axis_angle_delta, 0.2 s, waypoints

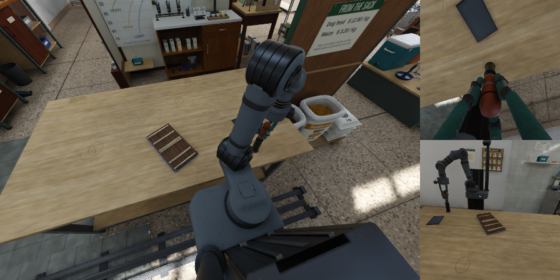R 346 -238 171, 0 0 -100, 42 -91 0, 33. Base. Camera 8 148 747, 54 -16 -83, -29 -96 0

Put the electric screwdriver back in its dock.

position: 0.0 0.0 0.0; rotation: 0.05 -0.08 1.00 0.1; gripper: 0.0
base: 0.0 0.0 0.0
